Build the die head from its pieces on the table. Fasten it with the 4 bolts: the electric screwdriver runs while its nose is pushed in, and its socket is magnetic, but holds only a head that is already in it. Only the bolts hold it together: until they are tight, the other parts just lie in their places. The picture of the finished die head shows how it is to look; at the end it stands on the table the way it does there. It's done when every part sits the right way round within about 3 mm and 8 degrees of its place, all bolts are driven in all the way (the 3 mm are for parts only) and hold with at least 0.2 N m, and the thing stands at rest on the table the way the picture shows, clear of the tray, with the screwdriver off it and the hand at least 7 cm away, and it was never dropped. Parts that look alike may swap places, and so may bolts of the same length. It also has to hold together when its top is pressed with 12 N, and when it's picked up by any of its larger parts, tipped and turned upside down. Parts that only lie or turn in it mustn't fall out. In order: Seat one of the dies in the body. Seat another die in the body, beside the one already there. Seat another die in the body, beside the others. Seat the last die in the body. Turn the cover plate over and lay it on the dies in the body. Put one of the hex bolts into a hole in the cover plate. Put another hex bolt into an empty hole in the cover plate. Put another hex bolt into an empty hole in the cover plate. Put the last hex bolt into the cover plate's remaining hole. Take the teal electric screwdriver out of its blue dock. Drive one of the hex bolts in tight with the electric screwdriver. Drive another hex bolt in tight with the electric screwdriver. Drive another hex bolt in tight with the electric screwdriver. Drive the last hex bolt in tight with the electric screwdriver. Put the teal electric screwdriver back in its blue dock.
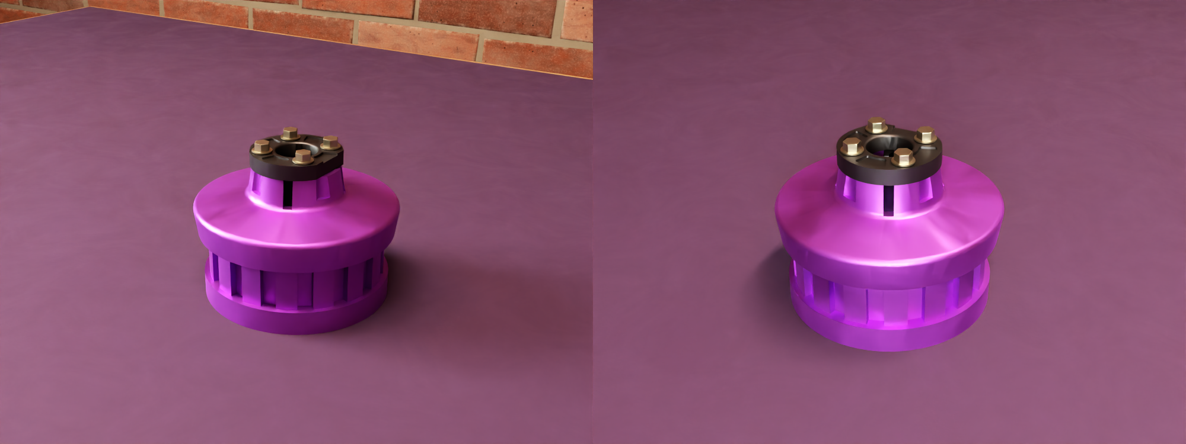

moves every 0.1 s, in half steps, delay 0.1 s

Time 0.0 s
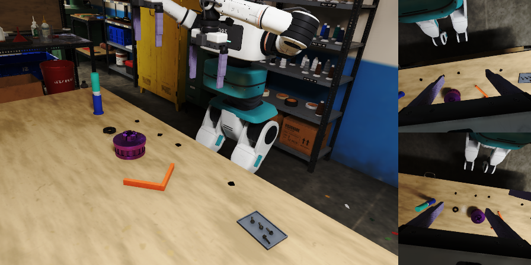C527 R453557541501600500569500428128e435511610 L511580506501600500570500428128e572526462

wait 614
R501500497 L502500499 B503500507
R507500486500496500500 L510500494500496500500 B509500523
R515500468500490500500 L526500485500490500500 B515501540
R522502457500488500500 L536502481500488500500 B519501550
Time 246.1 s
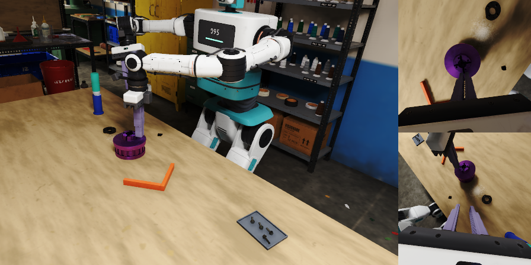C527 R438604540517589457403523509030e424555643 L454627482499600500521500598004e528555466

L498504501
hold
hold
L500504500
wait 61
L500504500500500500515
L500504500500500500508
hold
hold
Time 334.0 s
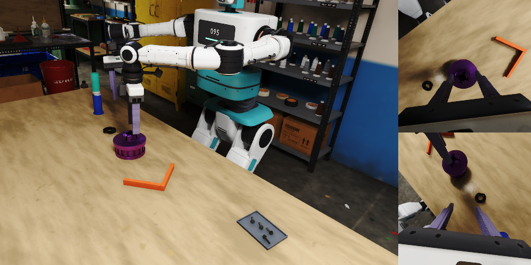C527 R429615533511596473402515513068e420560628 L452619485498600504539504408067e525550468

R448564461531504513500 L588474482
R451562464527504513500 L588474482499500498500
R462556474520502512500 L588474484
R477550486512502508500 L589474486499500496500
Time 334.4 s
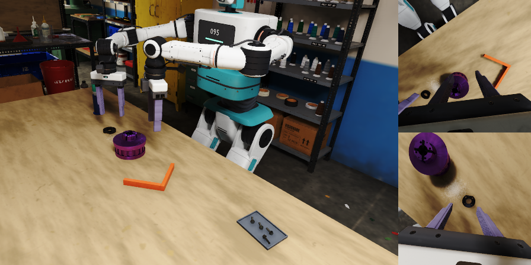C527 R418630525502600496402503517074e420562605 L471613481498600503539504408067e543547456

R488544492506500504500 L588474484
R496536495501500502505 L586472483
R499520498 L579474483e571482484
R500508500 L568480486499500496500
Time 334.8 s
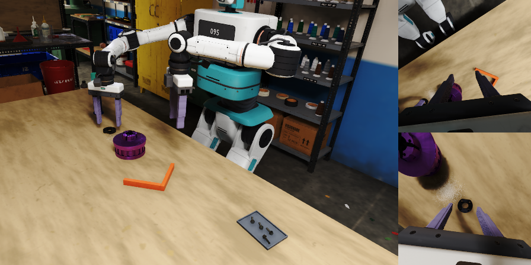C527 R416639524500600500402500518074e423565598 L492607477498600502539503408067e565543449

L550486491
R500502500500500500497 L534490493
L517494495
L506498498
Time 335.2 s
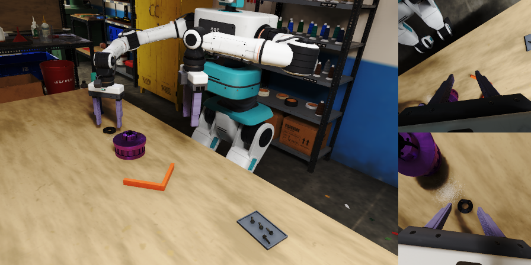C527 R416639524500600500402500518079e423565598 L500605475500600501539501408067e572542449

hold
hold
hold
hold
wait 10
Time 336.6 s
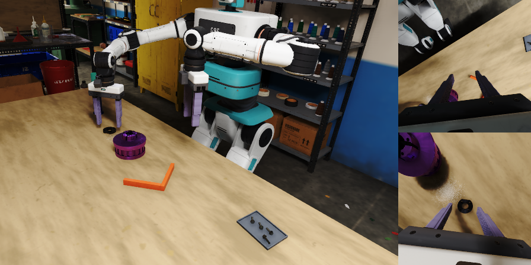C527 R416639524500600499402500518076e423565598 L500605475500600502539501408067e572542449

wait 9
R498504501500500500493
R498514501
R499524503500500500489
R499524503
R498522501500500500491
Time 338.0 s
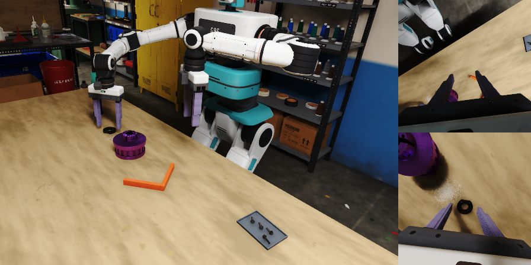C527 R415642524500600500402500518065e423567598 L500605475500600502539501408067e572542449

R500520500
R500516500
hold
hold
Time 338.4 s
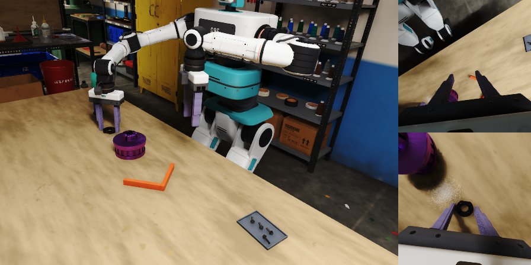C527 R415646524500600500402500518061e424568598 L500605475500600502539501408067e572542449

R500500500500500500491
hold
R500500500500500500490
hold
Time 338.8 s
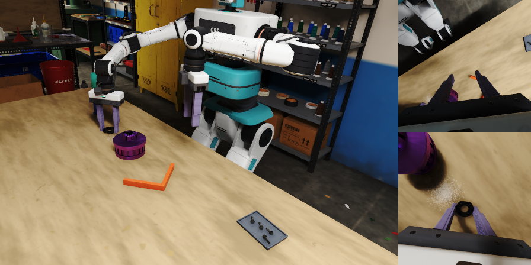C527 R415646524500600500402500518052e424568598 L500605475500600502539501408067e572542449

hold
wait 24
R500486500 L497500503505498502500
R502468499499502498500 L492500507512496504500
R506452498498510490500 L488500513519492505500
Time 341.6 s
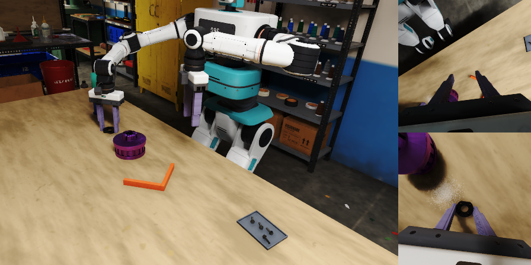C527 R415645524500600500402500518052e423568598 L500605475499600503540503408067e572542449

R511448496499518481500 L481502518525488507500
R517450495500524474500 L478502522530486510500
R521452494498528468500 L478502522532486511500
R521450494497530467500 L476500520534486510500
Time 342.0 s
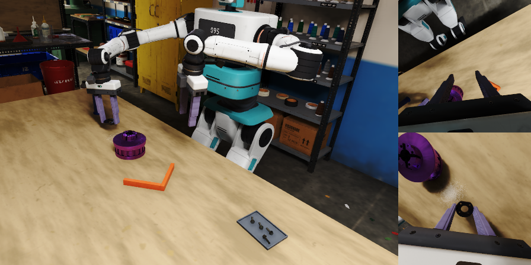C527 R418633523516599497407516532052e422564598 L496605480492597524547525415067e576547448

R520450496500530468500 L476500520534486510500
R520450496500530468500 L476500520532484511500
R522450496502532467500 L477500522532484511500
R519450494504532466500 L475498523532486511500
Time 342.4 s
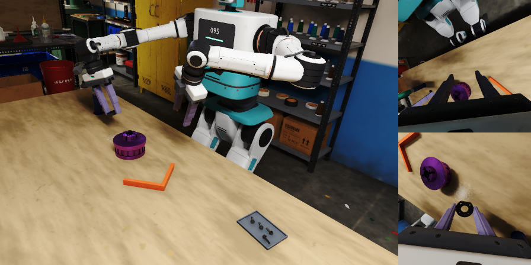C527 R423622522539592490424538553052e422563599 L490604484480587546553549431067e579553449

R519450494506532465500 L474498521532486511504
R519450493507532465500 L475498519534484510500
R517450493508532467500 L477498518534484510500
R517450493510532466500 L477498518532486511500
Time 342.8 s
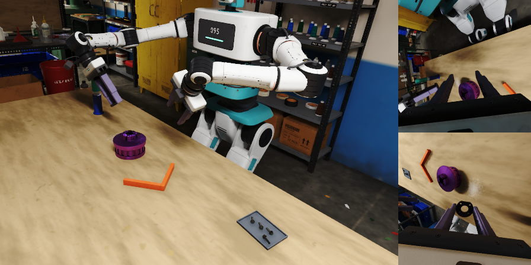C527 R427610520558579482452551571052e422563599 L484603488468570564556568453067e582559450

R517448493511532463500 L476496520532486511504
R519448493511530463500 L475494519532484511500e513526506
R520450492514530464500 L477496518532486511500
R526460490516532464500 L476496516534486510500
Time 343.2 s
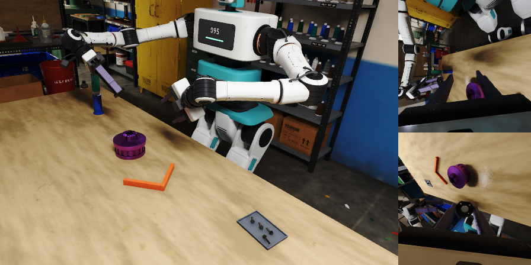C527 R431599519572563472486553584052e422564601 L479602492455549574553582478071e585566451

R535474486515530462500 L476496516534484510500
R543486485517530461500 L476494516532484511503
R548490485520530460500 L475494514532486511500
R548492485520528460500 L477496513532486511494
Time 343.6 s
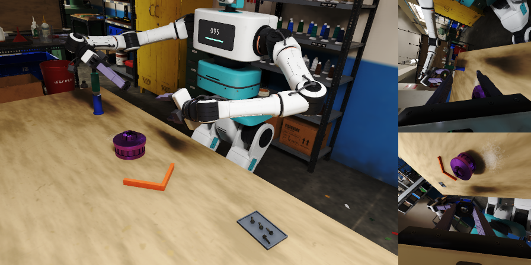C527 R438594516579548463516542589052e422569606 L474601495445528578548588502074e586572453

R545494484520528460500 L479496513532486511500
R543496485520526458500 L477496518529486508500
R541502484520526458500 L475496523522490506504
R536508483522526459500 L476496525512494504500e490538519
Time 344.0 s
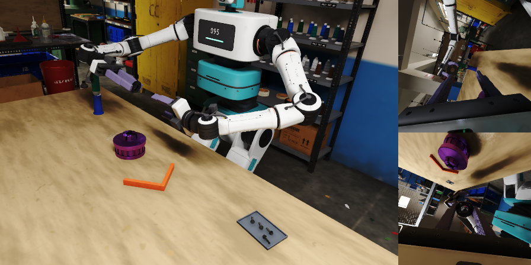C527 R450592512582527450548514586052e425578616 L469600498434503575539587530068e586584458

R533512485524526458500 L477498524
R530520488523524456500 L485500517e489520511
R527528487523524456500 L494500507500500500500
R525530488522522459500
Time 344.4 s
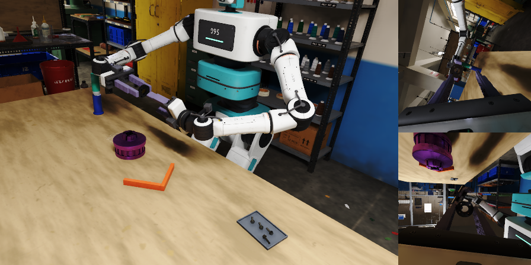C527 R457596508577511437563479574052e429585623 L465600502433500574538586534068e584589461

R523526488519520462500
R518522491514516471500
R511516496510510481500
R506508498506506489500
